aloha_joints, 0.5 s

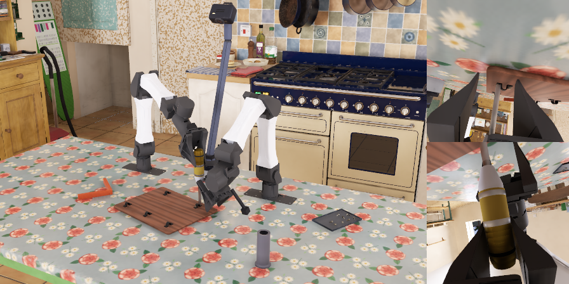R joints 62 3 106 11 91 1, 283 118 940, 41 75 -51, -87 49 2, 36. L joints 10 5 126 57 48 -99, 287 178 784, -21 -64 -74, 96 -28 -3, 55. Camera 1764 1012 1600, -83 -47 -32, -49 87 -1
[0.176, 0.089, 2.196, 0.986, 0.846, -1.721, 0.74, 1.082, 0.057, 1.858, 0.192, 1.580, 0.025, 0.48]

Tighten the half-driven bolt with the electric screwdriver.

[0.176, 0.089, 2.196, 0.986, 0.846, -1.721, 0.74, 1.082, 0.050, 1.858, 0.194, 1.580, 0.025, 0.35]
